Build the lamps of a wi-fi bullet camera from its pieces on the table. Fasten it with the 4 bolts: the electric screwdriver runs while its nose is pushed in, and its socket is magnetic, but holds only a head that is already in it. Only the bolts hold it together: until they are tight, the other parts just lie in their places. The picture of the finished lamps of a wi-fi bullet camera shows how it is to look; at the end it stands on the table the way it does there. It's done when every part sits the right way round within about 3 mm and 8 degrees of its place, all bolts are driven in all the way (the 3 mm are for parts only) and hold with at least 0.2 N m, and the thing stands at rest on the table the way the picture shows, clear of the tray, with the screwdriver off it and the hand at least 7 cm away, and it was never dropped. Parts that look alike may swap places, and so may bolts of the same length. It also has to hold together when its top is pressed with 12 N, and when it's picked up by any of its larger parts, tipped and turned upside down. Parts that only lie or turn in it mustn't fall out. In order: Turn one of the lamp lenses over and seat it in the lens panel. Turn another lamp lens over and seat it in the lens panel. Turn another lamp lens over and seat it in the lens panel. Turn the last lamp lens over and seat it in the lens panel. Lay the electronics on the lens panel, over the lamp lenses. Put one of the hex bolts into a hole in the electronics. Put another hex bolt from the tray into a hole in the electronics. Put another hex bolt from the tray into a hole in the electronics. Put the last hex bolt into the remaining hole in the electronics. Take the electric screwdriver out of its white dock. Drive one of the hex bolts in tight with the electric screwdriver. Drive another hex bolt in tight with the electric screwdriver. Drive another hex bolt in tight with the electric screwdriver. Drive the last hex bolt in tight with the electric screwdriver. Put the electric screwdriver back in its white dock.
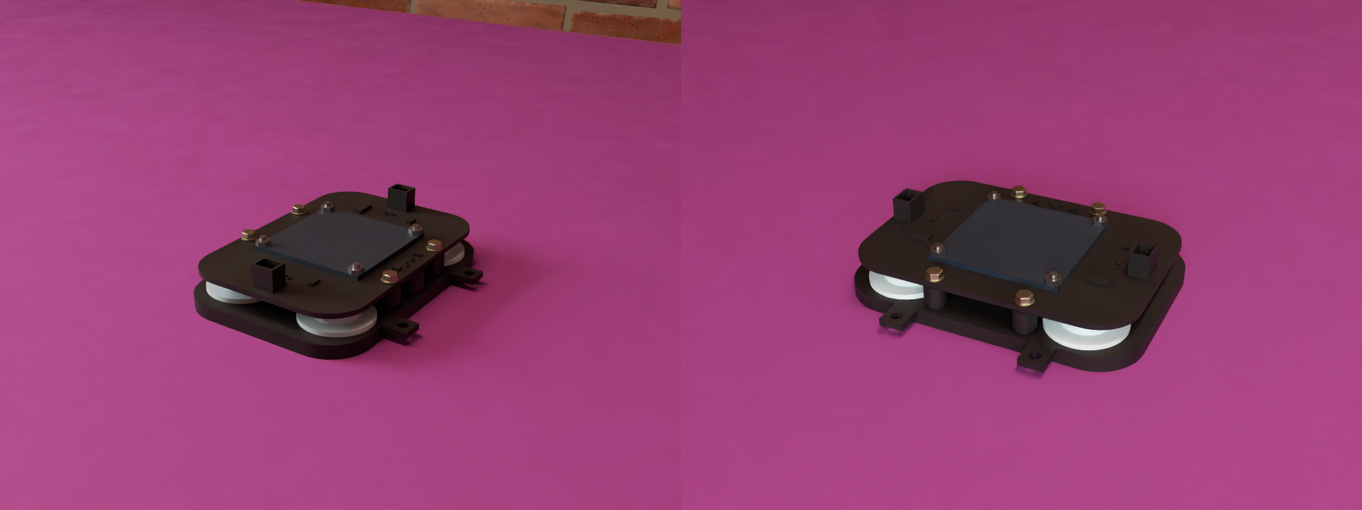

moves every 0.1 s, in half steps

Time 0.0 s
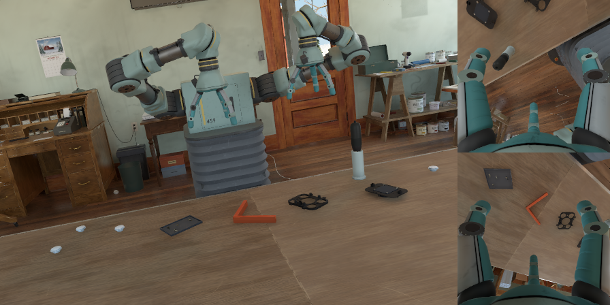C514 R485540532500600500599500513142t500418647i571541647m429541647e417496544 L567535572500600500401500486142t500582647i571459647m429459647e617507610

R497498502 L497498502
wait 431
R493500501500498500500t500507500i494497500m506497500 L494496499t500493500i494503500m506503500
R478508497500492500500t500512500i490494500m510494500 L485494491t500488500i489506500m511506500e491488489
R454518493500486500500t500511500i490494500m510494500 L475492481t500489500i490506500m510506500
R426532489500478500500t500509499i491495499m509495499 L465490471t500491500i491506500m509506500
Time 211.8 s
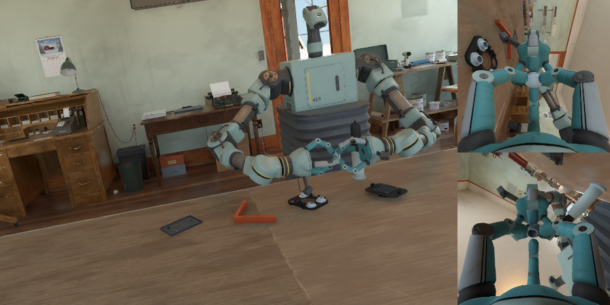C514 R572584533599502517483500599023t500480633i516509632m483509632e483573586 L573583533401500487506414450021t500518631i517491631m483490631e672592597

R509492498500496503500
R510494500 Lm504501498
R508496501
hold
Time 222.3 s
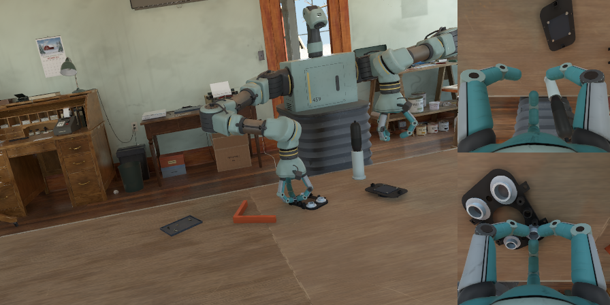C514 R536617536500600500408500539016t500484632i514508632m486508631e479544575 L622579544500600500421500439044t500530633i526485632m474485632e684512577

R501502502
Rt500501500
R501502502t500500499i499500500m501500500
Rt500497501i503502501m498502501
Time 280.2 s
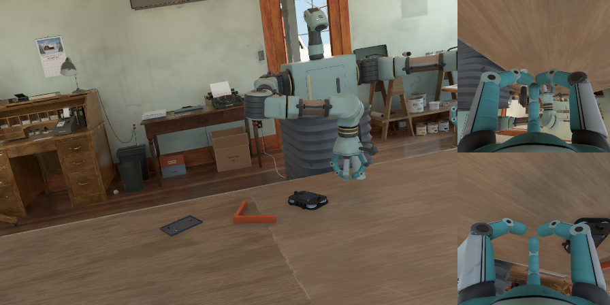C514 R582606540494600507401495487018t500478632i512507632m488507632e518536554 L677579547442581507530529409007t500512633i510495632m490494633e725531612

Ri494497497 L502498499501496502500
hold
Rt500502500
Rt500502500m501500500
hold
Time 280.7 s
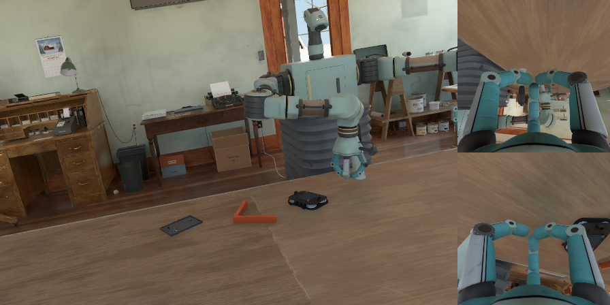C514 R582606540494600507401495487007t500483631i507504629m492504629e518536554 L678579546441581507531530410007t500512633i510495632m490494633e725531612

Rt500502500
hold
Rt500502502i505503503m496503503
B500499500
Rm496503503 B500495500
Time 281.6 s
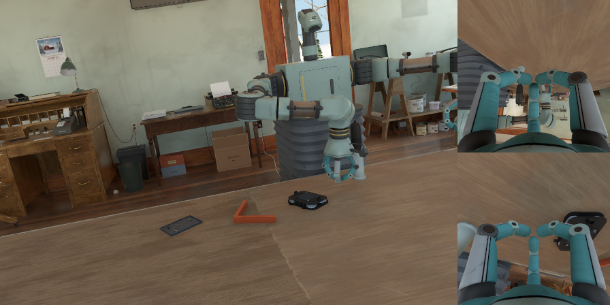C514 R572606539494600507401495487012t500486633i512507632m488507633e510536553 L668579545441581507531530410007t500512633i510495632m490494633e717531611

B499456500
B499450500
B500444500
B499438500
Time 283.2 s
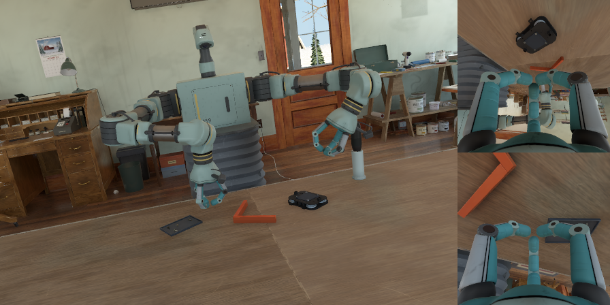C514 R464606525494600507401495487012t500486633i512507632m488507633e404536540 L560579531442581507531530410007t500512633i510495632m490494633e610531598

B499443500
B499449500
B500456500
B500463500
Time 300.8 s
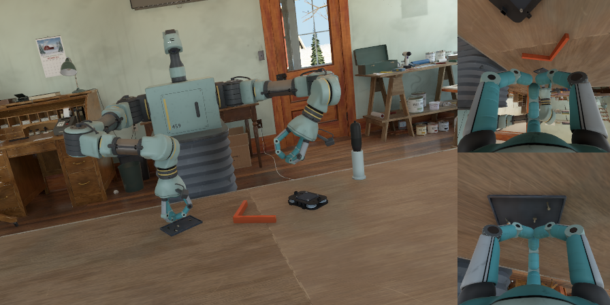C514 R439612522494600506401495487000t500491632i507504631m494504631e376540536 L532579528441581507531530410007t500512633i510495632m490494633e579531594

Rt500495501i505503501m494503502
hold
hold
Rt500499500m499501500
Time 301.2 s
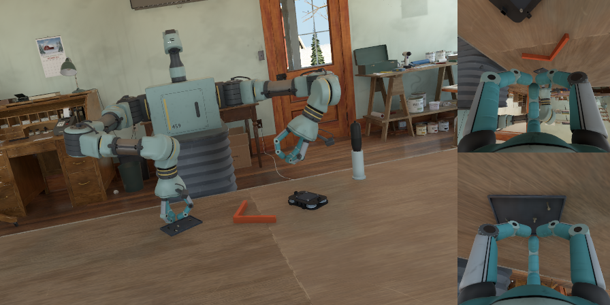C514 R439612522494600506401495487012t500486633i512507632m488507632e376540536 L532579528441581507531530410007t500512633i510495632m490494633e579531594

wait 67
R498504501498502497500
R500514497492508493500
R501522494490512490500
R501524494488512491500
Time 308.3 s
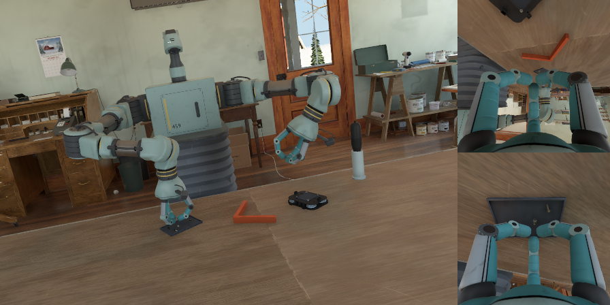C514 R439614521497600504401497490012t500486633i512507632m488507632e374542536 L532579528441581507531530410007t500512633i510495632m490494633e579531594

R499520496492510493500
R499518498495506497500
R498516501
hold
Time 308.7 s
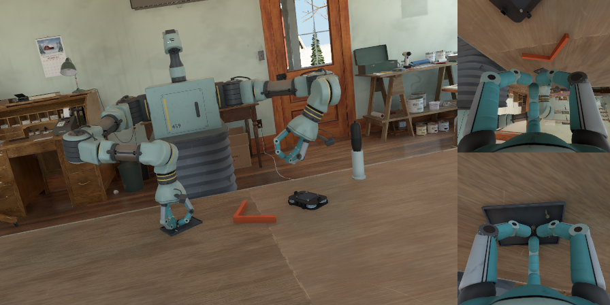C514 R440617521499600501400499494012t500486633i512507632m488507632e373545537 L532579528441581507531530410007t500512633i510495632m490494633e579531594

R498504501
hold
Rt500501500i499499500m501499500
Rt500503499i496498498m504498498
Rt500503498i496498497
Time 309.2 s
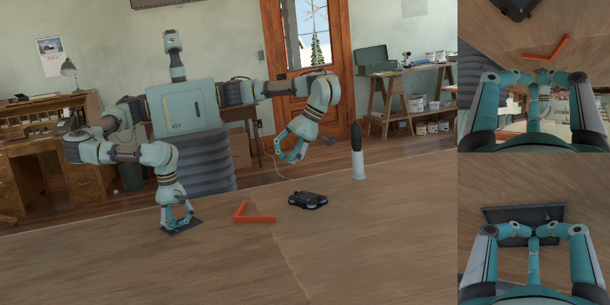C514 R440618520499600500400500494007t500488632i510506631m490506631e373545537 L532579528441581507531530410007t500512633i510495632m490494633e579531594

Rt500503499i496498498m504498498
hold
hold
R498492501t500501500i498499500
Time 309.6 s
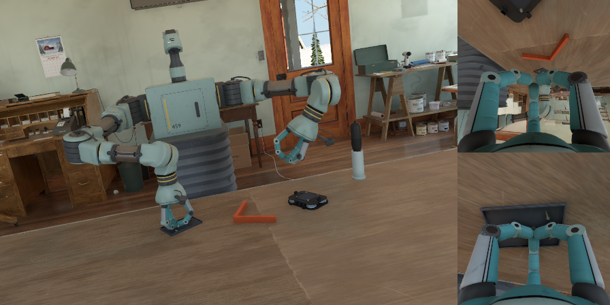C514 R440618520499600500400499494002t500490631i508504630m493504630e373545537 L532579528441581507531530410007t500512633i510495632m490494633e579531594

R498480501m501499500
R500468500t500501500
R498462501t500502500m502499500
R498466501
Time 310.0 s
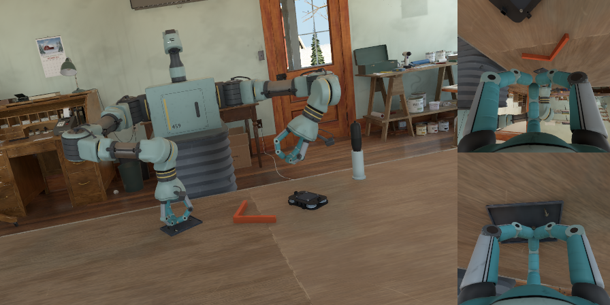C514 R440614520500600500400500494001t500491631i507504631m493504630e373543536 L532579528441581507531530410007t500512633i510495632m490494633e579531594

Ri498499498m502499499
Rt500502499i497498498
Rm502498499
hold
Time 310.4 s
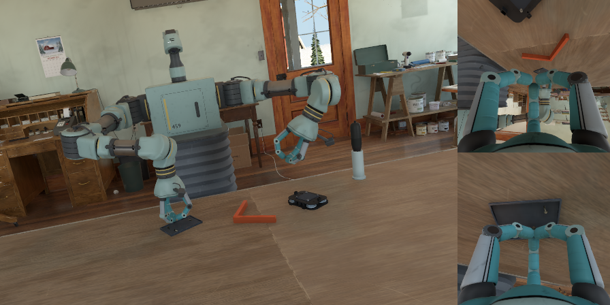C514 R440613520499600500400499494000t500492631i507504631m493504631e373542536 L532579528441581507531530410007t500512633i510495632m490494633e579531594

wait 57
Lt500501500i501499500
R502488503 L488502501t500502500i502498500m498499500
R510474503499498498500 L474512503
R531462507497490490500 L457524500
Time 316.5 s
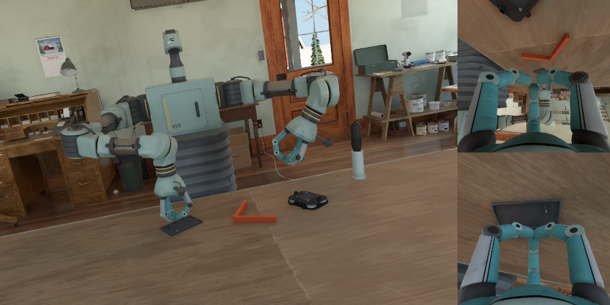C514 R441611520500600500400500494000t500492631i507504631m493504631e373541536 L530580528441581507531530410011t500514633i511493632m488493633e579532593

R555460508494478479500 L444536500500502500500
R581462513493466468500 L443538499
R602462514490460462500 L450538501
R615462517488456459500 L464526500
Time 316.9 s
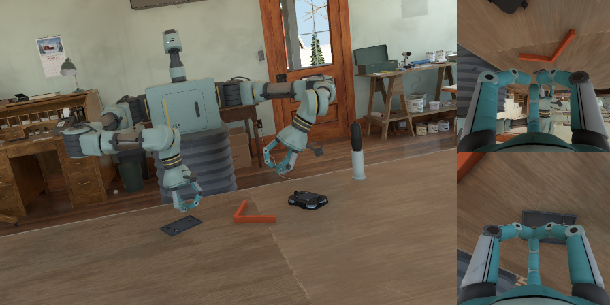C514 R453605522515599497404514477000t500492631i507504631m493504631e375541536 L523586528441581507530530410011t500514633i512493632m488493633e578535591

R622460519485456458500
R626458521482456458500e542534498 L488504501
R629458519480456458500
R630458517477458457500
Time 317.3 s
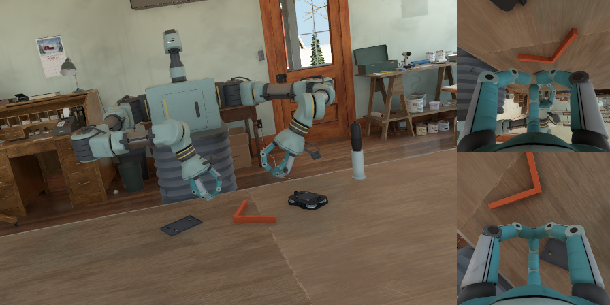C514 R474599524537593495417531453000t500492631i507504631m493504631e381545535 L521587527441581507530530410011t500514633i512493632m488493633e577537590

R629458516476458456500
R630460517474460457500
R630462520470462458500
R624466519468464459500
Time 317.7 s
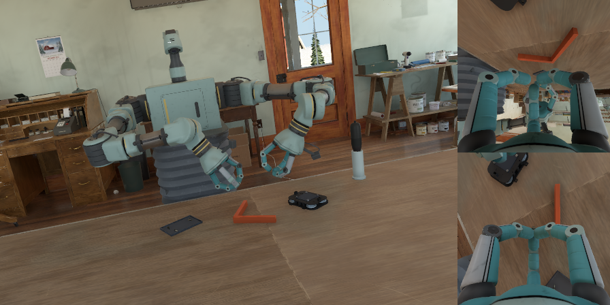C514 R492594526556583493435538435000t500492631i507504631m493504631e390550535 L521587527441581507530530410011t500514633i512493632m488493633e577537590

R612474517468466459500
R595484512473472465500
R582494507480482475500
R566506504489490486500
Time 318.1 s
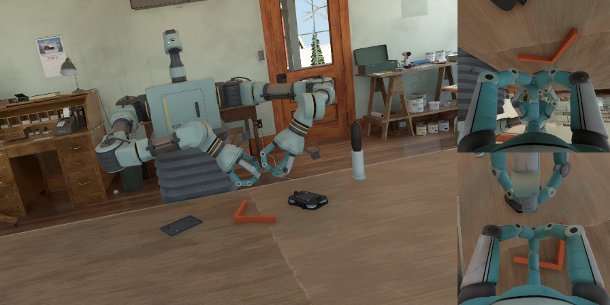C514 R511591527572569492455538419000t500492631i507504631m493504631e398556537 L521587527441581507530530410011t500514633i512493632m488493633e577537590

R552518502494496492500
R537520502
hold
hold
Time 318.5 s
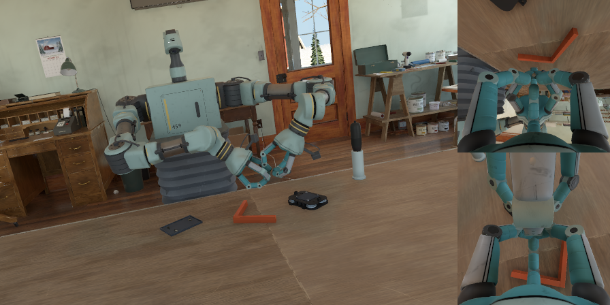C514 R517594527574567491456537418000t500492631i507504631m493504631e404559538 L521588527441581507530530410011t500514633i512493632m488493633e577537590

hold
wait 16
L497500502
L491508502
L487516503
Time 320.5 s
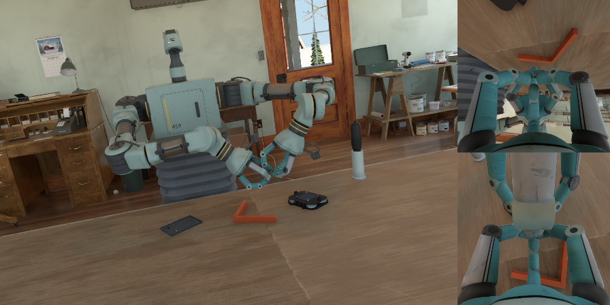C514 R517594527574567491456537418000t500492631i507504631m493504631e404559538 L521588527441581507530530410011t500514633i512493632m488493633e577537590

L482518504
L484516502
hold
hold
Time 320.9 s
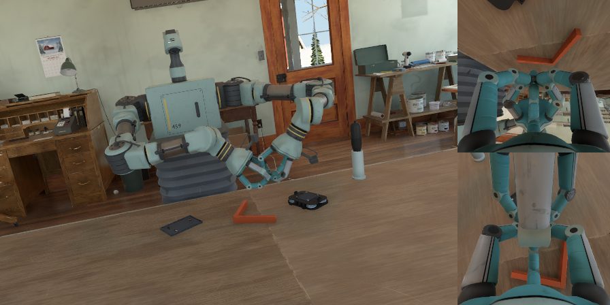C514 R517594527574567491456537418000t500492631i507504631m493504631e404559538 L519591528441581507530530410011t500514633i512493632m488493633e577538590

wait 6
Lm500499500
hold
hold
hold
hold
hold
Lm500500501
hold
hold
hold
Lm499500500
hold
Lt500498500i499501500m501501500
Lt500495500i496503500m504503500
hold
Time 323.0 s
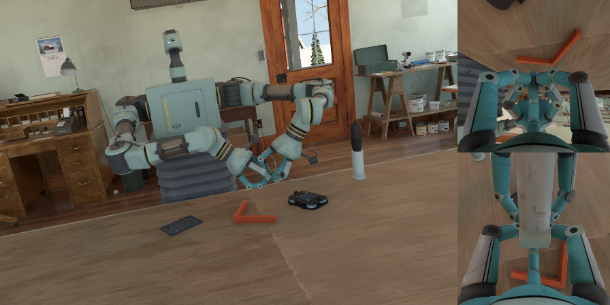C514 R517594527574567491456537418000t500492631i507504631m493504631e404559538 L519591528441581507530530410009t500512633i511494632m489493633e577538590

Lt500495500i496502500m504503500
Lt500495500i496502500m505503500
Lt500495500i496502500
Lt500500499i500501500m501500500
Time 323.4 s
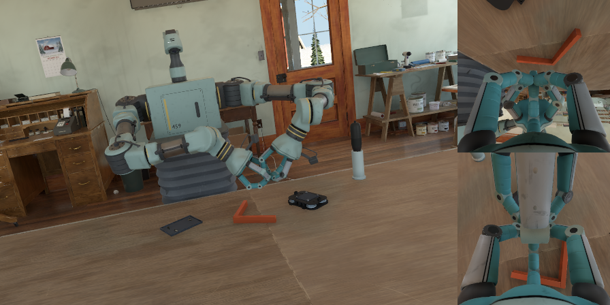C514 R517594527574567491456537418000t500492631i507504631m493504631e404559538 L519591527441581507530530410000t500507634i507495633m492496634e577538590

Lt500498498i497502497m503502497
hold
Lt500497498i496502497m504502497
Li496502498
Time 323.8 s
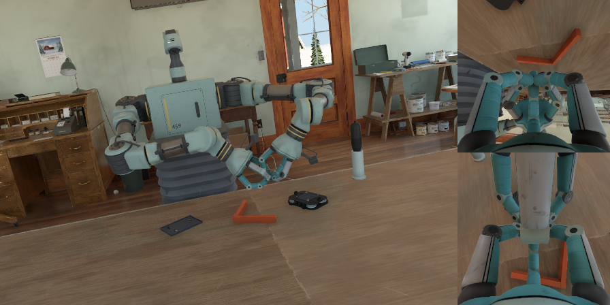C514 R517594527574567491456537418000t500492631i507504631m493504631e404559538 L519591527441581507530530410001t500508633i507496633m493496633e577538590

hold
hold
hold
hold
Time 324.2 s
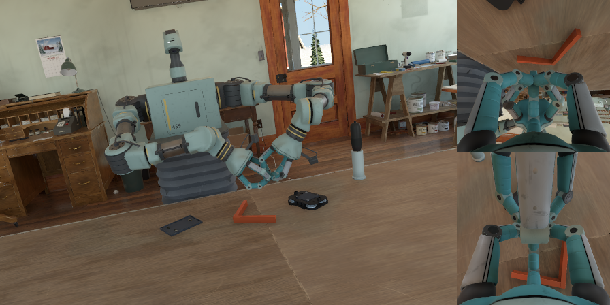C514 R517594527574567491456537418000t500492631i507504631m493504631e404559538 L519591528441581507530530410000t500508633i507496633m493496633e577538590

hold
hold
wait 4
Rt500501500i498499499m502499500
Rt500500501i500500501m500500501
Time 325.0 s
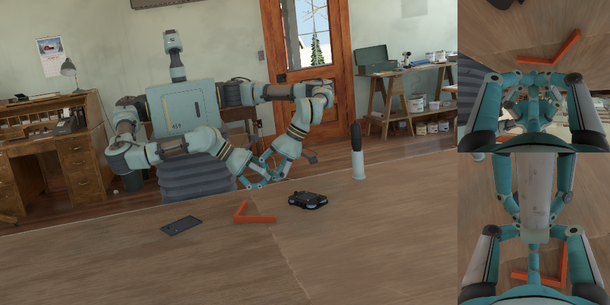C514 R517594527574567491456537418000t500492631i507504631m494504631e404559538 L519591527441581507530530410000t500507633i507496633m493496633e577538590

Rt500498501i502501501m498501501
Rm498501501
hold
L500496503
L501494502
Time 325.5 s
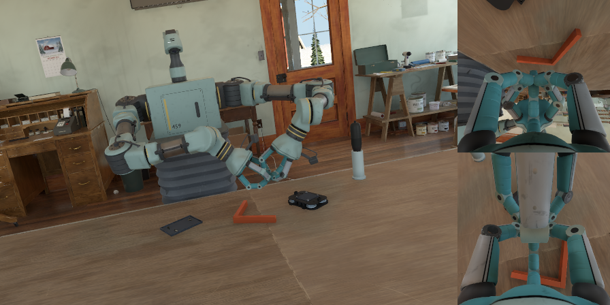C514 R517594527574567491456537418003t500491632i508505632m492505632e404559538 L519591528441581507530530410000t500507633i507496633m493496633e577538590

Rt500499501 L504488502
Rt500499501 L508484501
R492494503 L510480500494508499500
R485488504t500496500i503502500m496502500 L512480499486518501500
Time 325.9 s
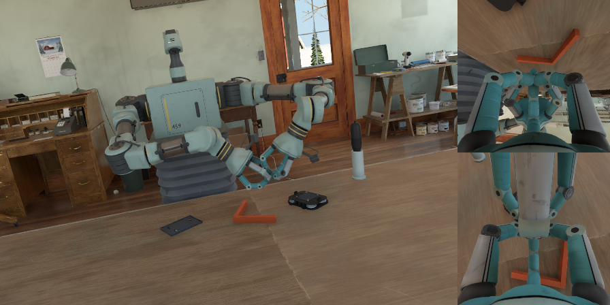C514 R517594527574567491457537418004t500490633i509505632m492505632e404559538 L520589527441581507530530409000t500507633i507496633m493496633e577538590

R480482503 L510480500470540503500
R476478501 L508482501455562505500
R477478503 L507484502441580506500
R480480503 L504486502434592506500
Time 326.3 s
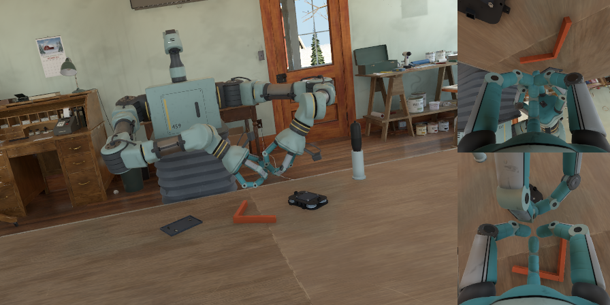C514 R514591527574567491456537418012t500486633i511507632m488507632e401557537 L522587527442581507504511401000t500507633i507496633m493496633e577537590

R485486504 L502490503434592506500
L500492503439584507500
L498496501455560505500
hold
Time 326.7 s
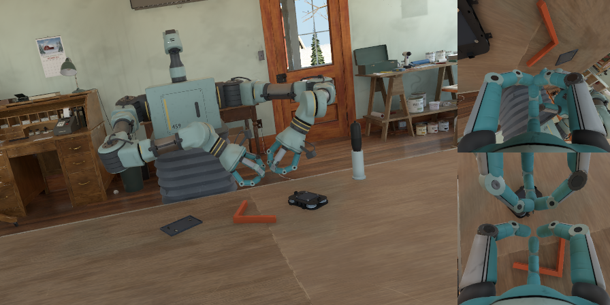C514 R513590527574567491456537418012t500486632i512507632m488507632e400557537 L522586527442581507460479411000t500507633i507496633m493496633e577537591

L497498502
hold
hold
hold
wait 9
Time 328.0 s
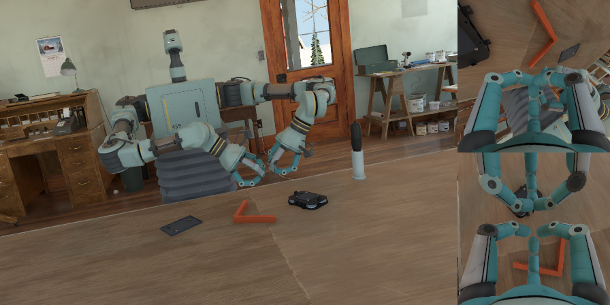C514 R513590527574567491456537418012t500486632i512507632m488507632e399557537 L522586527442581507455475414000t500507633i507496633m493496633e578537591

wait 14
Lt500497499
hold
hold
Li496502497
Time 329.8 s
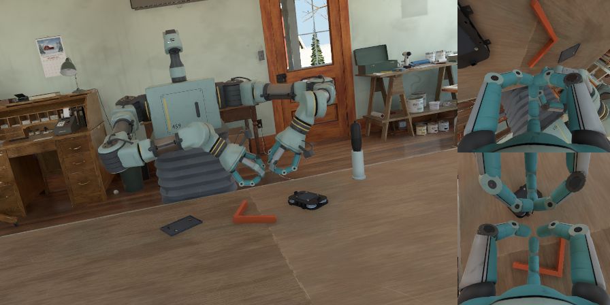C514 R513590527574567491456537418012t500486632i512507632m488507632e399557537 L522586527442581507455475414000t500507633i507496633m493495633e578537591

hold
hold
hold
hold
hold
hold
hold
hold
hold
hold
hold
Lt500497498
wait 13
Li497502498
hold
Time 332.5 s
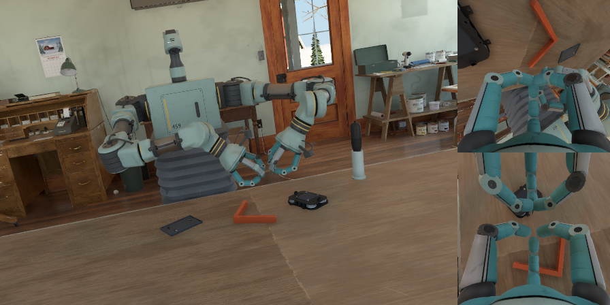C514 R513590527574567491456537418012t500486632i512507632m488507632e399557537 L522586527442581507455475414000t500507633i507496633m493495633e578537591

hold
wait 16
R494498502503502500500 L502498503499504498500
R488500501512512503500 L511502504495510494500
R477502500524526504500 L523508507487520487500
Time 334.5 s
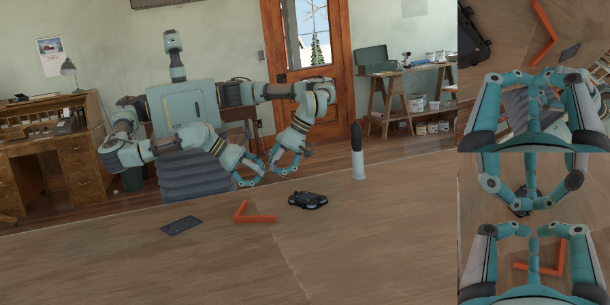C514 R512590527573567491455538419012t500486632i512507632m488507632e399557537 L523586527442581507454474415000t500507633i507496633m493495633e578537591

R463506501537544509500 L536516510481528482500
R452510500549558510500 L547522514476536476500
R446512502558568513500 L552524515473540473500
R442512500562574515500 L555526515474544470500
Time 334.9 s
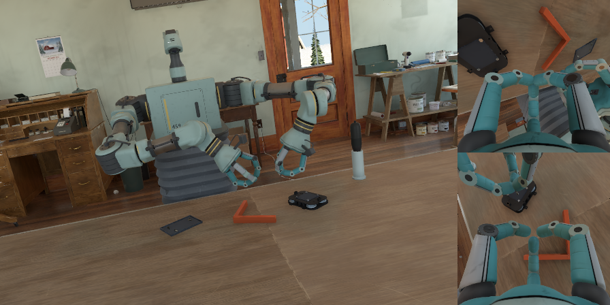C514 R506592527567573489435551444012t500486632i512507632m488507632e397558537 L530590529453588506438471427000t500507633i507496633m493495633e579535593

R442514500565576515500 L557526514477544470500
R440514498565576515500e488518504 L557526514479546470500
R440516501567576514500 L557524514481546469500
R440514501564578514500 L557526514482548471500
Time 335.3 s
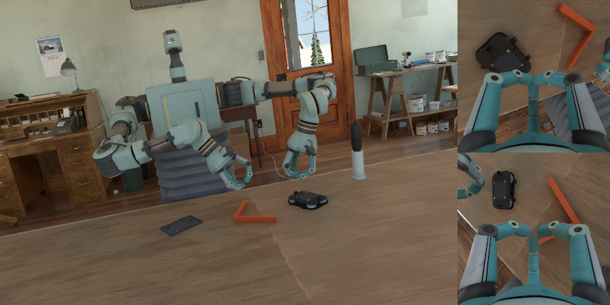C514 R497595527557581491418557494012t500486632i512507632m488507632e394560538 L539595530468595505418475448000t500507633i507496633m493495633e580533595

R440514501557582514500 L557526514484548470500
R440514501550586515500 L555526512487548470500
R440514501544590517500 L555528512488548469500
R440514501544592517500 L553528512489548470500
